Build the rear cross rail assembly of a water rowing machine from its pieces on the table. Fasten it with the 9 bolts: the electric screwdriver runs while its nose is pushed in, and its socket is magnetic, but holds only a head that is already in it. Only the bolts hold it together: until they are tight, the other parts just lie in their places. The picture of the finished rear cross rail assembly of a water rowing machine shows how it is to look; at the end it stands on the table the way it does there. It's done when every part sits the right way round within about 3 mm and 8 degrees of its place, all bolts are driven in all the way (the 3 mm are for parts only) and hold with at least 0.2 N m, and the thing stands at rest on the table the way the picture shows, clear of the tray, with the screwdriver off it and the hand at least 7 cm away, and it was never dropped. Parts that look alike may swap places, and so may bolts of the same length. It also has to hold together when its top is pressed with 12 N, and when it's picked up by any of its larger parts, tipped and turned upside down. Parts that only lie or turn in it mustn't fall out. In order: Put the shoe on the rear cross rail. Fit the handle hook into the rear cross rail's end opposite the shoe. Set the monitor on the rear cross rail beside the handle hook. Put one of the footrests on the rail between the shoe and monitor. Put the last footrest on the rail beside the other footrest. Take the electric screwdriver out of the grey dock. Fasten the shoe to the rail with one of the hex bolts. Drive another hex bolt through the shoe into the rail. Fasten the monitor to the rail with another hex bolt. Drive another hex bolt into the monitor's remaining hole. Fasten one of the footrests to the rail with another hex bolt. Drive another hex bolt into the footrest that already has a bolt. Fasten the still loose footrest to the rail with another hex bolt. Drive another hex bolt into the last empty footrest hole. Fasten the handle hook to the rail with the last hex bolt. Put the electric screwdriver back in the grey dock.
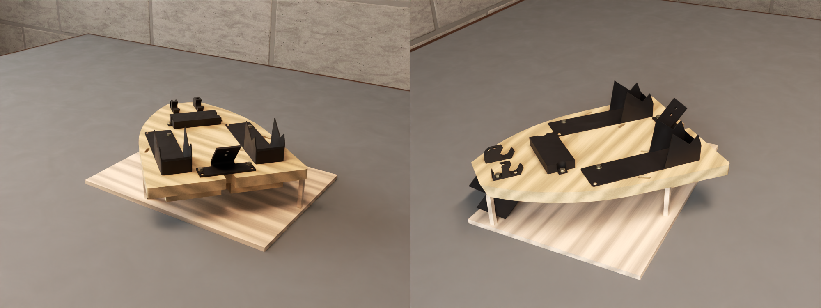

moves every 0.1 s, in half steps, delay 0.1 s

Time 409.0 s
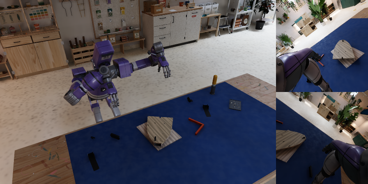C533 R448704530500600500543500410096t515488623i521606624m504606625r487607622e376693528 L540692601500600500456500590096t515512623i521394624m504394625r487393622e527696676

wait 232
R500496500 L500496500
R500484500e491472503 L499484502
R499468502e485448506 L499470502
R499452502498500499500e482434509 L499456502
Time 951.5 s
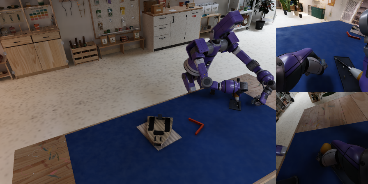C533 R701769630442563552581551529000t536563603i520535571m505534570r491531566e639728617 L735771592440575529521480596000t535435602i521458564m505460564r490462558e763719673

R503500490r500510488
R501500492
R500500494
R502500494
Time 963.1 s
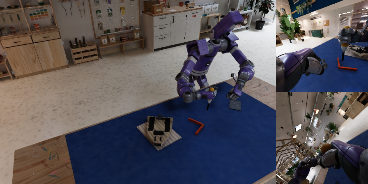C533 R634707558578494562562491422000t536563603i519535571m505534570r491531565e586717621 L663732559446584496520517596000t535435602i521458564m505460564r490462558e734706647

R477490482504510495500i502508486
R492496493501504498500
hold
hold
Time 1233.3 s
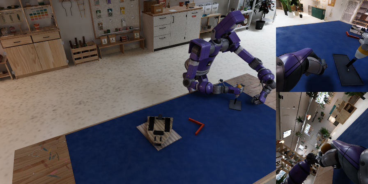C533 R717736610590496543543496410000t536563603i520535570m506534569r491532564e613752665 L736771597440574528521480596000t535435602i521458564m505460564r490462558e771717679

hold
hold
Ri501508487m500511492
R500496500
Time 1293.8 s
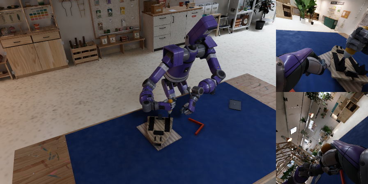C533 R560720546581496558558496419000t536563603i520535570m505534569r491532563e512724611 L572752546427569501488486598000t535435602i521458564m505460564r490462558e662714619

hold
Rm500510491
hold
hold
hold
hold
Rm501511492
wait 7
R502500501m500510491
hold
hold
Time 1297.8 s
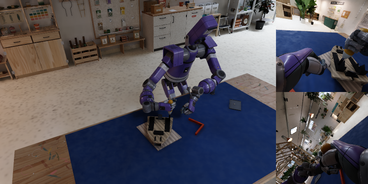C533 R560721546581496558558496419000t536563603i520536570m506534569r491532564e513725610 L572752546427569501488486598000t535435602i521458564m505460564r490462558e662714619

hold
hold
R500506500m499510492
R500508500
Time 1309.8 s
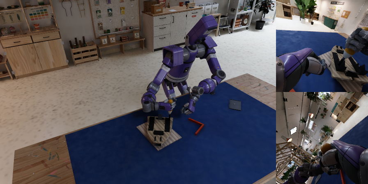C533 R560720546581496558558497418000t536563603i520535570m505534569r491532564e521732609 L573752546427569501488486598000t535435602i521458564m505460564r490462558e662714619

R504440501 L560496524500502494500
R510432503 L575498529501502492500e574494518
R532434511498502499500m501510491 L588500533499502491500
R561446520500504500500 L592502534499502491500
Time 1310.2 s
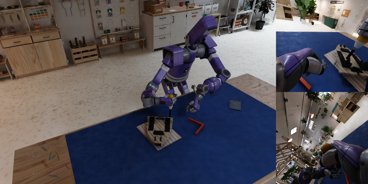C533 R561708546582496558558496418000t536563603i520535570m505534570r491532564e519730609 L586751551430572501488486598000t535435602i521458564m505460564r490462558e674714622

R585462530500506500500 L592500532499502489500e580486532
R598476534500506500500 L594500533498502487500
R602490536500506500500 L592500532499502485500
R604498536500508500500 L592502532499500483500e569476540
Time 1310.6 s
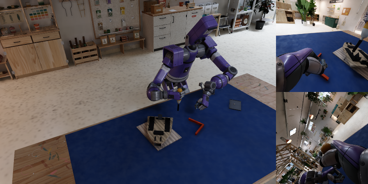C533 R579701552583496555555496416000t536563603i520536570m506534569r491532564e522734614 L606752558437577500488489599000t535435602i521458564m505460564r490462558e691712629

R606504537500508500500 L591502536499500483500
R608512537500508500500 L592502541498502480500
R606520537500508500500m500510492 L591502544500502481500e562472548
R599530537500508500500 L591498544501500479500
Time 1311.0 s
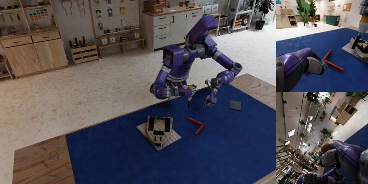C533 R601702560586495551551496414000t536563603i520536570m506534569r491532564e528741619 L625752566447585499487492599000t535435602i521458564m505460564r490462558e704708638

R594538535500508500500 L586498545501500479500
R594546533m499510492 L582500546501502479500
R589552529499506502500 L570504542502502482500e538472544
R586556528499506502500 L558506536501502484500
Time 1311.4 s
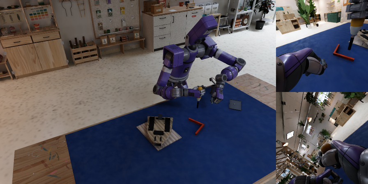C533 R621710567588494548547496412000t536563603i520536570m505534569r491532564e536747625 L643753576460592499486495599000t535435602i521458564m505460564r490462558e715703649

R576554525499506502500r500509489 L541506524502500488500
R563546519499506502500 L525502514
R544534512 L511500506501500496500
R529522509
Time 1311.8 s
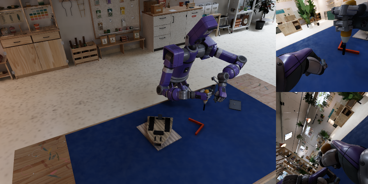C533 R636721571590494544544496410000t536563603i520536570m505534569r491532564e545752632 L651754580467594500485495599000t535435602i521458564m505460564r490462558e720699655

R513510506
hold
R500500500
Rm500510491
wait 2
B500502500
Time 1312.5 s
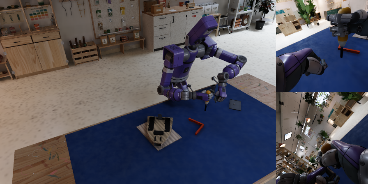C533 R638723572590494544543497410000t536563603i520536570m505534569r491532563e547752633 L651754580467595500486495599000t535435602i521458564m505460564r490462558e720699655

B500505500
B500509500
Rr499509490 B500512500
B500516500
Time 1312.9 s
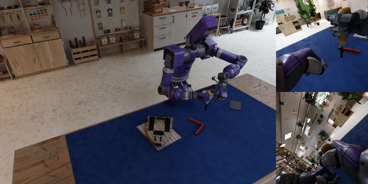C533 R640723573590494544543497410000t536563603i520536570m505534569r491532563e549752634 L653754581467595500486495599000t535435602i521458564m505460564r490462558e721699656

B500520500
B500523500
Rm501511492 B500527500
B500530500
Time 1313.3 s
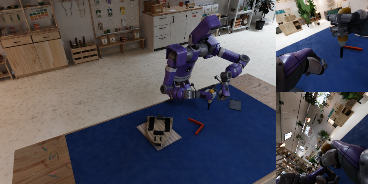C533 R647723577590494544543497410000t536563603i520535570m505534569r491532564e555752637 L660754585467595500486495599000t535435602i521458564m505460564r490462558e728699660

B501531500
B501534500
Rm500510492 B500536500
B500538499
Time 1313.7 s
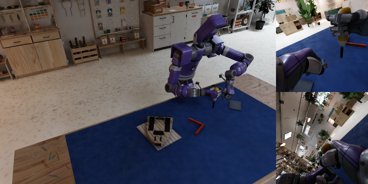C533 R659723582590494544543497410000t536563603i520536570m506535569r491532564e567752643 L672754590467595500485495599000t535435602i521458564m505460564r490462558e740699665

B500539499
B500540500
B500540500
Ri502508487m499510491 B500540500
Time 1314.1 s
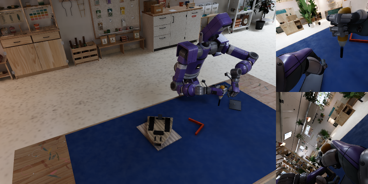C533 R673723589590494543543497410000t536563603i520536570m506534569r491532564e582752650 L686754597467595500486495599000t535435602i521458564m505460564r490462558e755699672

B501541500
B501540500
B500538500
B500537500
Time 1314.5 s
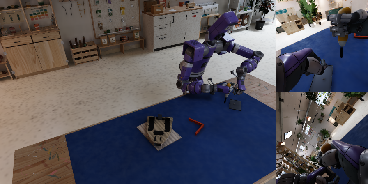C533 R688723597590494543543497410000t536563603i520535570m505534569r491532564e597752657 L701754605467595500486495599000t535435602i521458564m505460564r490462558e770699679

B500536500
B500534500
B500531500
B500529500
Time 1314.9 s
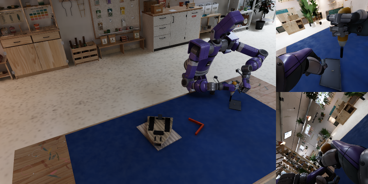C533 R702723603590494543543497410000t536563603i520535570m505534569r491532564e610752664 L715754611467594500486495599000t535435602i521458564m505460564r490462558e783699686

B500526500
B500523500
Ri501509488 B500519500
Rm500511492 B500515500
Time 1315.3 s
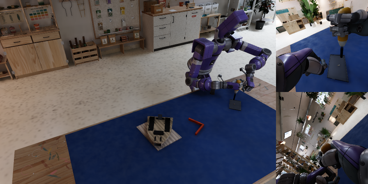C533 R712723608590494543543497410000t536563603i520535570m505534569r491532564e620752669 L725754616467594500486495599000t535435602i521458564m505460564r490462558e793699691

B501512500
B501508500
hold
hold
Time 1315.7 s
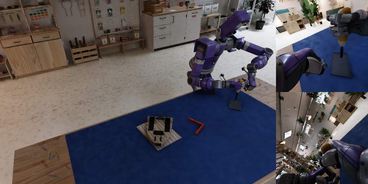C533 R717723610590494543543497410000t536563603i520536570m505535570r491532564e625752671 L730754618467594500486495599000t535435602i521458564m505460564r490462558e798699693

hold
hold
hold
hold
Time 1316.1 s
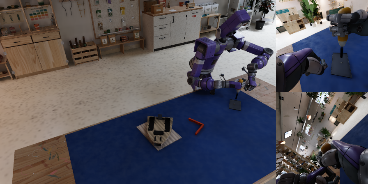C533 R716723610590494543543497410000t536563603i520536570m505535570r491532564e625752671 L729754618467595500486495599000t535435602i521458564m505460564r490462558e798699693

Ri501508487m500510491
hold
hold
hold
hold
hold
Rr500509489
hold
hold
Rr499509489
hold
hold
hold
hold
hold
hold
hold
Ri502508487
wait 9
Ri501508487
hold
hold
hold
Rr500509490
hold
hold
Rm500511492
Rr499509490
hold
hold
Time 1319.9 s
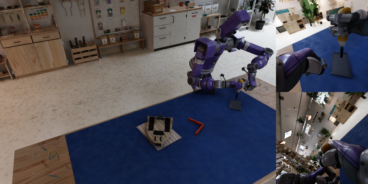C533 R717723610590494543543497410000t536563603i520536570m506534569r491532564e625752671 L729754618467595500486495599000t535435602i521458564m505460564r490462558e798699693

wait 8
Rm500510491
hold
hold
hold
hold
R500498500
R499490502499496502500
R497488503499490502500
R494500506499476502500
R489518509499462502500
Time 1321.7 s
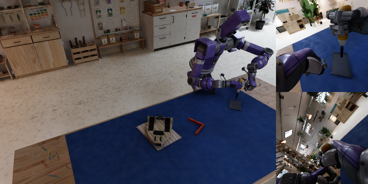C533 R716721611588494546546497411000t536563603i520536570m506534569r491532564e625752669 L729754618467595500486495599000t535435602i521458564m505460564r490462558e798699693

R486526512497450501500
R485524514497444501500
R481520513497440501500
R480516510497440501500
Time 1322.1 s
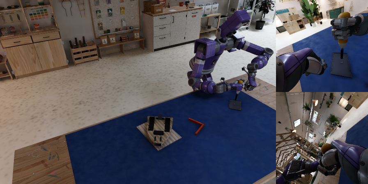C533 R713726614569495572572497431000t536563603i520535570m506534569r491532564e625749658 L729754618467595500486495599000t535435602i521458564m505460564r490462558e798699693

R479514508497440501500
R479512506497442501500
R482512505497448501500
R484510503497454501500
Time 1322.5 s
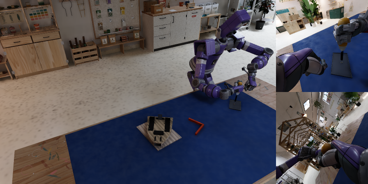C533 R707729617534495594594496465000t536563603i520535570m506534569r491532564e630743643 L729754618467595500486495599000t535435602i521458564m505460564r490462558e798699693

R489506501497466501500
R494502500497478501500
Re505488485
R499500502m500511492
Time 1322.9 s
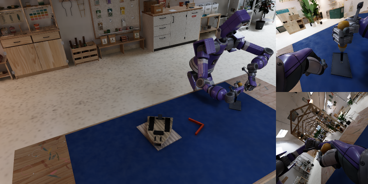C533 R704731617510495599599496490000t536563603i520535570m506534569r491532564e637739634 L729754618467595500486495599000t535435602i521458564m505460564r490462558e798699693

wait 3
R500498500498500499500
hold
hold
R500500500
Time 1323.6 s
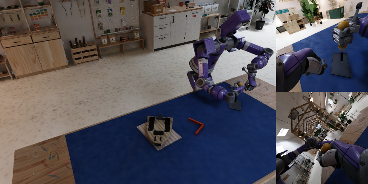C533 R704731617508495600600496492000t536563603i520536570m506534570r491532564e637738633 L729754618467595500486495599000t535435602i521458564m505460564r490462558e798699693

hold
Ri501509487
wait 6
Rm499510491
hold
R500504500
R500508500
R500512500
R500512500
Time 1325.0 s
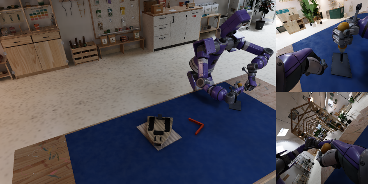C533 R704732617508495600600496492000t536563603i520536570m505534569r491532564e637738633 L729754618467595500486495599000t535435602i521458564m505460564r490462558e798699693

R502512501
R502510501m500510492e497496495
R501508503498498499500r500509489
R500506500e490494492
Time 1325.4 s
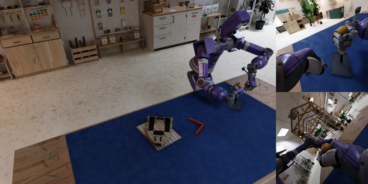C533 R704735617508495600600496492000t536563603i520536570m505534569r491532564e637738633 L729754618467595500486495599000t535435602i521458564m505460564r490462558e798699693

R500506500
R498504499r499509489
R498502499
R500504500m500510491
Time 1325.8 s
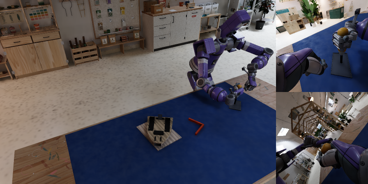C533 R704736617507495600600496492000t536563603i520536570m505534569r491532563e636737632 L729754618467595500486495599000t535435602i521458564m505460564r490462558e798699693

R500504500
R500506500
R500498500
hold
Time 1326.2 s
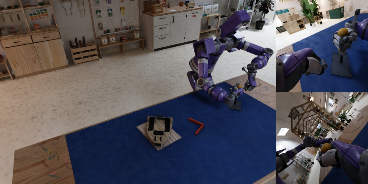C533 R704737617508496600600496492000t536563603i520536570m505534569r491532563e636737632 L729754618467595500486495599000t535435602i521458564m505460564r490462558e798699693

hold
hold
hold
Rm500511492
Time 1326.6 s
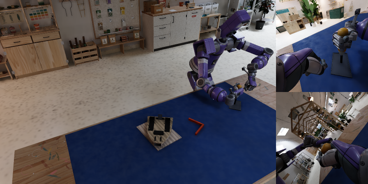C533 R704736617508496600600496492000t536563603i520536570m505534569r491532563e636737632 L729754618467595500486495599000t535435602i521458564m505460564r490462558e798699693

R500500500500502500500
R503500499500508500500
R506500500500514500500
R508502501500522500500
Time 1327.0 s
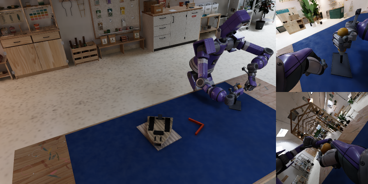C533 R704736617511495599599496489000t536563603i520536570m505534569r491532563e636738633 L729754618467595500486495599000t535435602i521458564m505460564r490462558e798699693

R509502499500528500500
R511500497500534500500
R512500496500536500500
R512500496500536500500
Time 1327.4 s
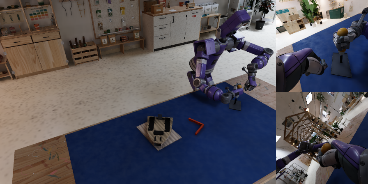C533 R707736617531496595595496469000t536563603i520536570m505534569r491532563e630741639 L729754618467595500486495599000t535435602i521458564m505460564r490462558e798699693

R512500496500536500500
R512500496502536501500
R512500496502536501500r500509490
R513500494501536498500
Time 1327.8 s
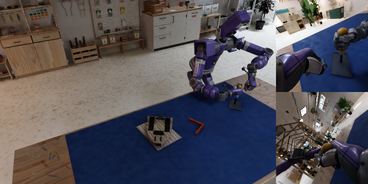C533 R711736615554496584584496446000t536563603i520536570m505534569r491532563e624745648 L729754618467595500486495599000t535435602i521458564m505460564r490462558e798699693

R511500493501536498500
R509500492500532500500
R506500496500528500500
R506500496500520500500
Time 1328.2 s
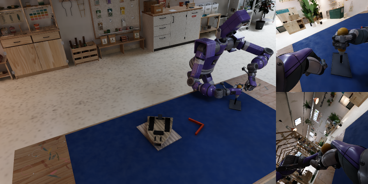C533 R713736613572496569569496427000t536563603i520536570m506535570r491532564e621748658 L729754618467595500486495599000t535435602i521458564m505460564r490462558e798699693

R505500497500512500500
Rm500510491
R500500500500502500500
Rr499509490
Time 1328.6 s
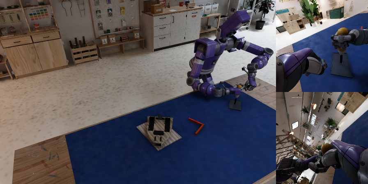C533 R714736612578495563563496422000t536563603i520536570m506534569r491532564e621749662 L729754618467595500486495599000t535435602i521458564m505460564r490462558e798699693

hold
Re525510514
R500492500500498500500
R499484502500494500500
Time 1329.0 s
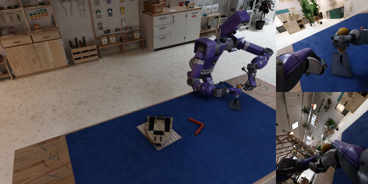C533 R714736612578495563562496422000t536563603i520536570m506534569r491532564e622750663 L729753618467595500486495599000t535435602i521458564m505460564r490462558e798699693

R494482504500482500500
R491488508500470500500
R487490508499458502500
R485490508499450502500
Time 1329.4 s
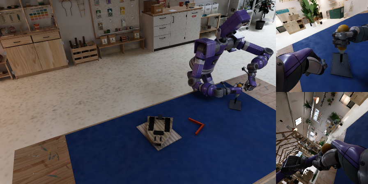C533 R713734614567495574574496433000t536563603i520536570m506534569r491532564e624749659 L729754618467595500486495599000t535435602i521458564m505460564r490462558e798699693

R483492507499446502500
R479492506498442499500i502508487
R480492504498444499500
R482494503497450501500
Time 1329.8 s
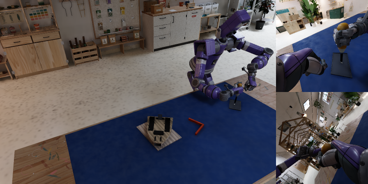C533 R707732616534494594594496466000t536563603i520536570m506534569r491532564e629744644 L729754618467595500486495599000t535435602i521458564m505460564r490462558e798699693

R487496502497460501500
R491496501497472501500
R495498503497484501500
hold
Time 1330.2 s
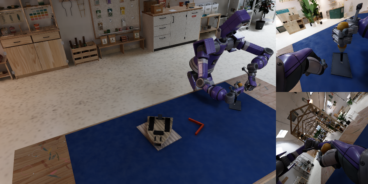C533 R704731617510494599599497490000t536563603i520535570m506534569r491532564e636738634 L729754618467595500486495599000t535435602i521458564m505460564r490462558e798699693

R500498500498498499500
hold
hold
hold
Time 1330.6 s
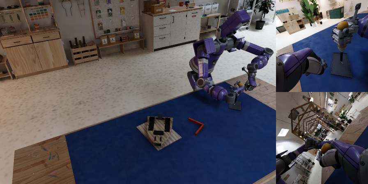C533 R704731617508495600600496492000t536563603i520535570m506534569r491532564e637738633 L729754618467595500486495599000t535435602i521458564m505460564r490462558e798699693

R499500502
Ri501509487
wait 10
Rm500511492
R500502500
R500506500
R500510500r499509489
